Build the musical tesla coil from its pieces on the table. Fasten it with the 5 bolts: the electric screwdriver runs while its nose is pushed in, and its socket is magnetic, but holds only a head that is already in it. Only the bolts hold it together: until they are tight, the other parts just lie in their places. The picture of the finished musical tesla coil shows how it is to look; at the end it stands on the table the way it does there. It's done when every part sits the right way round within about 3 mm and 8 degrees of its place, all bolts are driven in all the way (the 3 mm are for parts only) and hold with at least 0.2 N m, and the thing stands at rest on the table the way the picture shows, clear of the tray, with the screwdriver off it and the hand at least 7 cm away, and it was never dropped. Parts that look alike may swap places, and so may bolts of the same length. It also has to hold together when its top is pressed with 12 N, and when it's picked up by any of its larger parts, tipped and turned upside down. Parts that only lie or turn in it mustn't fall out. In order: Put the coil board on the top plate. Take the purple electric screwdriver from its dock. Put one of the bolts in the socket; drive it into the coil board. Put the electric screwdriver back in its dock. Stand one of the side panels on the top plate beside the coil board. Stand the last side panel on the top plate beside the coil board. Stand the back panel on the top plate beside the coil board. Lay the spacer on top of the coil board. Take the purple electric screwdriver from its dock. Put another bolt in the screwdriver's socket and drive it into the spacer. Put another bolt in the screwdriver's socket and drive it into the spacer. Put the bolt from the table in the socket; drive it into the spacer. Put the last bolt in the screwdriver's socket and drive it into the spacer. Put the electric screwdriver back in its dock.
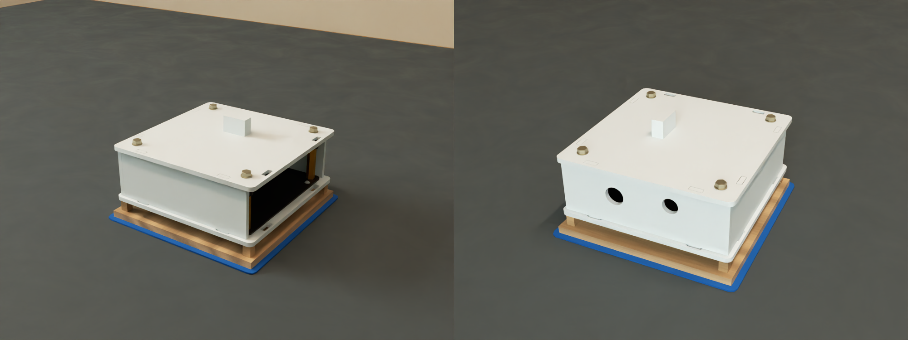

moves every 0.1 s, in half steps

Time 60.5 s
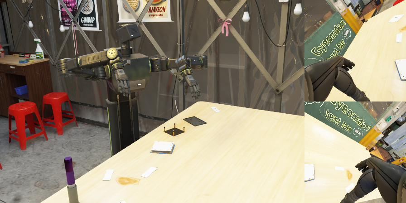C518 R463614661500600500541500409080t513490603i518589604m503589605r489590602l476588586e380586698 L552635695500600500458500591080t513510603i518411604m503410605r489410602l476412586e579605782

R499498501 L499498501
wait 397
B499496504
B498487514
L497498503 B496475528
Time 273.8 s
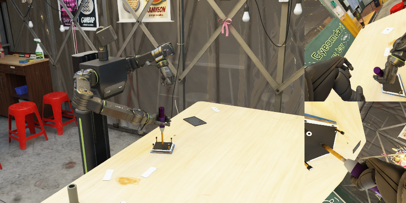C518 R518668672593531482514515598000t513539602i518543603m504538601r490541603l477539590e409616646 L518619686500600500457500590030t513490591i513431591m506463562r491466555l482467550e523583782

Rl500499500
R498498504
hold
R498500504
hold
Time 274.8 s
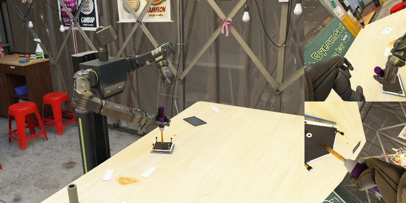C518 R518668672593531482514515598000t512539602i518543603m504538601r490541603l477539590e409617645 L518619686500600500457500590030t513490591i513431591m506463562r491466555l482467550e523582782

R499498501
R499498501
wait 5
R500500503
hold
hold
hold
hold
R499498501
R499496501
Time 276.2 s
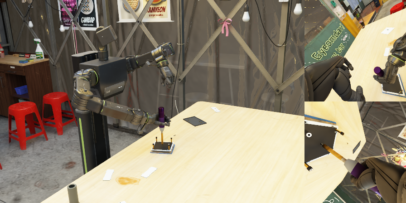C518 R518668672593532482514515598000t513540602i518543603m504538601r490541603l477539590e409616646 L518619686500600500457500590030t513490591i513431591m506463562r491466555l482467550e523583782

hold
R500498503
hold
R501498504
R500498506
hold
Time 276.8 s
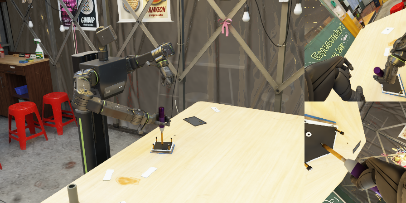C518 R518668672593531482514515598000t513540602i518543603m504538601r490541603l477539590e409617646 L518619686500600500457500590030t513490591i513431591m506463562r491466555l482467550e523582782

R497500506
hold
R497500500
Rl499500500
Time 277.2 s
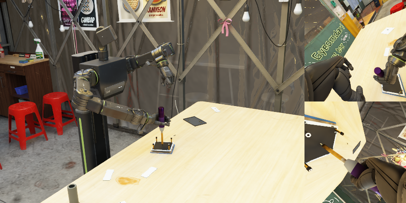C518 R518668672593531482514515598000t512540602i518543603m504538601r490541603l477539590e409617645 L518619686500600500457500590030t513490591i513431591m506463562r491466555l482467550e523582782

R501500499t507526484
R503500503
R501500504
R498500504l501498499
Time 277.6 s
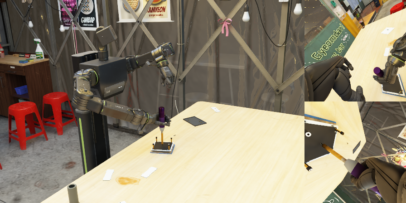C518 R518668672593532482514515598000t512540601i518543603m504538601r490541603l476540590e409616646 L518619686500600500457500590030t513490591i513431591m506463562r491466555l482467550e523583782

R496500504t507526485
R496500501
R497500500
hold
R499498501
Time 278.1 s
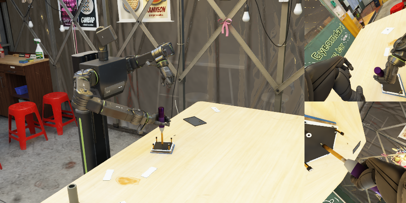C518 R518668672593531482514515598000t512540602i518543603m504538601r490541603l477539590e409616645 L518619686500600500457500590030t513490591i513431591m506463562r491466555l482467550e523583782

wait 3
Rt507526484
hold
hold
Rl499499500
hold
hold
R499500501
R500498503
hold
R501498504
R503498503
R503498503
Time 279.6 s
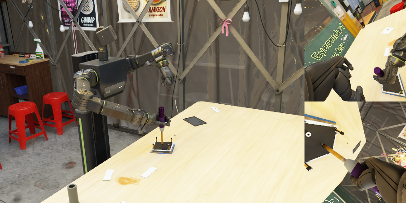C518 R518668672593531482514515598000t512540601i518543603m504538601r490541603l477539590e409617646 L518619686500600500457500590030t513490591i513431591m506463562r491466555l482467550e523582782

R503500503l500499500
hold
R498500504
hold
R496500504
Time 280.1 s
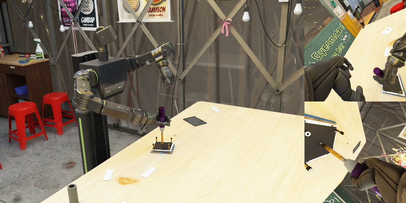C518 R518668672593532482514515598000t512540601i518543603m504538601r490541603l476540590e409616646 L518619686500600500457500590030t513490591i513431591m506463562r491466555l482467550e523582782

R497500503
R499500501
hold
R501500501
hold
R501500504
R498500504l501499499
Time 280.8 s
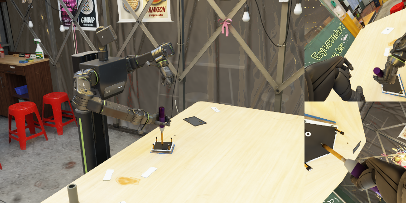C518 R519668672593532482514515598000t512540601i518543603m504538601r490541603l476539590e410616646 L518619686500600500457500590030t513490591i513431591m506463562r491466555l482467550e523583782

hold
R496500501
R497500500l501499500
hold
R501502501
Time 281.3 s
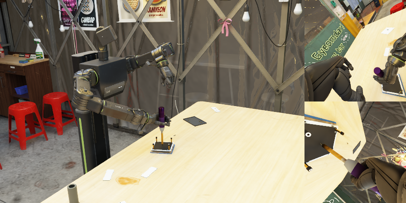C518 R518668672593532482514515598000t512540601i518543603m504538601r490541603l477539590e409616646 L518619686500600500457500590030t513490591i513431591m506463562r491466555l482467550e523583782

R501500504
R500500506l500499500
R498502504
R497502503
hold
R499502501
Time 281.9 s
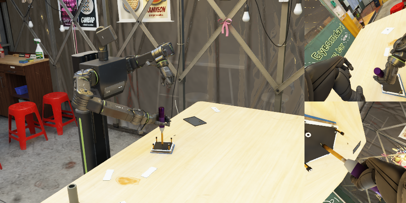C518 R518668672593532482514515598000t512540601i518543603m504538601r490541603l476539590e409617646 L518619686500600500457500590030t513490591i513431591m506463562r491466555l482467550e523583782

R499504501
hold
R499498501500500500500l501499499
hold
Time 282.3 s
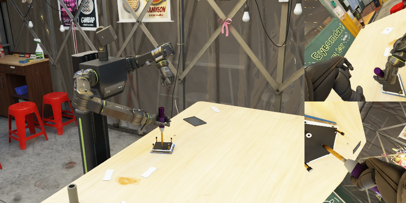C518 R518668672593532482514515598000t512540601i518543603m504538601r490541603l477539590e409617646 L518619686500600500457500590030t513490591i513431591m506463562r491466555l482467550e523583782

hold
hold
Rl501499500
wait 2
R500500503
Rl500499500
hold
Rt508526485
R500498503501500499500
Rl501499499
R503498503
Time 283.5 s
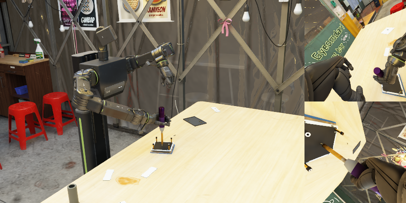C518 R518668672593532482514515598000t512540602i518543603m504538601r490541603l477539590e409616646 L518619686500600500457500590030t513490591i513431591m506463562r491466555l482467550e523583782

R504498502
R504500502t508527484
hold
hold
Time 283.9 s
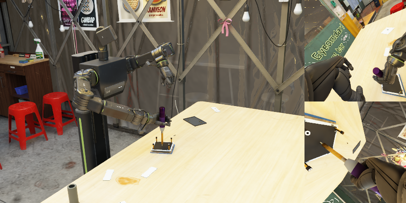C518 R519668672593532482514514598000t512540602i518543603m504538601r490541603l477539590e410617646 L518619686500600500457500590030t513490591i513431591m506463562r491466555l482467550e523582782

R500500506
R498500504
R497500503
hold
R499502499
R500500500
R501500501
R501500504l500499500
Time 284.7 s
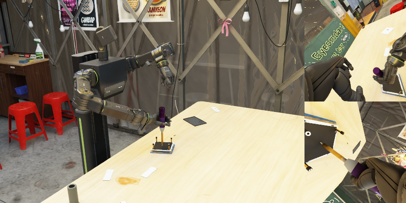C518 R519668672593532482514514598000t512540602i518543603m504538601r490541603l477539590e410617646 L518619686500600500457500590030t513490591i513431591m506463562r491466555l482467550e523583782

hold
R498500504
hold
R499500501
hold
R500502500
R501502501
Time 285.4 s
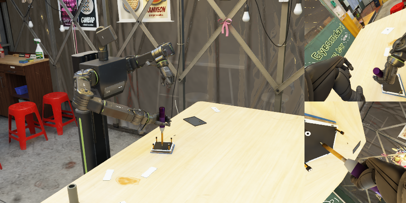C518 R519668672593532482514515598000t512540602i518543603m504538601r490541603l477539590e410617646 L518619686500600500457500590030t513490591i513431591m506463562r491466555l482467550e523583782

R503502503
R501500504
hold
R499502501
R499502501
hold
R500504503
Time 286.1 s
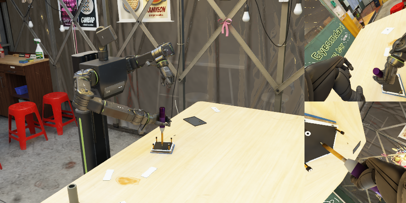C518 R519668672593532482514515598000t512540602i518543603m504538601r490541603l477539590e410617646 L518619686500600500457500590030t513490591i513431591m506463562r491466555l482467550e523583782

R500506503
R500506503
R499498501500500500500
Rl501498499
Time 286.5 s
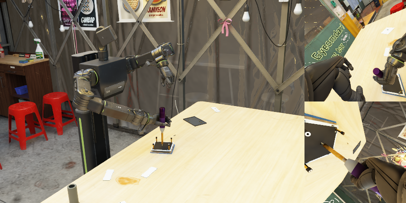C518 R519669672593532482514514598000t512540602i518543603m504538601r490541603l477539590e410617646 L518619686500600500457500590030t513490591i513431591m506463562r491466555l482467550e523583782

hold
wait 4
R500500503
R500498503l500499500
hold
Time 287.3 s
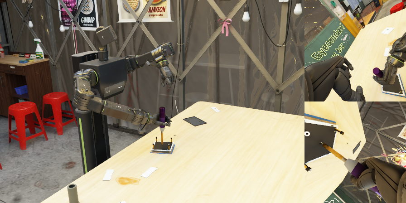C518 R519668672593532482514514598000t512540602i518543603m504538601r490541603l477539590e410616646 L518619686500600500457500590030t513490591i513431591m506463562r491466555l482467550e523583782

hold
R499498501
hold
R497498500500500497500
hold
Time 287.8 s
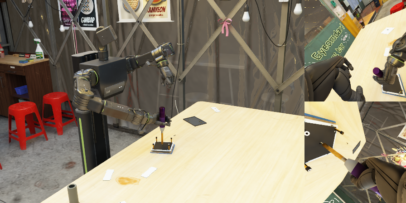C518 R519668672593532482514514598000t512540602i518543603m504538601r490541603l477539590e410616646 L518619686500600500457500590030t513490591i513431591m506463562r491466555l482467550e523583782

R500496500
R501498501l500499500
hold
R501498504
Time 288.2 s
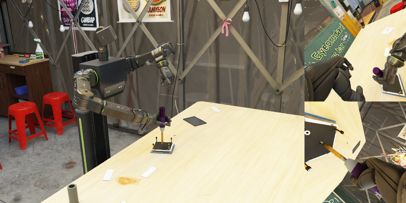C518 R519668672593531482514514598000t512540602i518543603m504538601r490541603l477539590e410617646 L518619686500600500457500590030t513490591i513431591m506463562r491466555l482467550e523582782

hold
R498496504
hold
R497498503
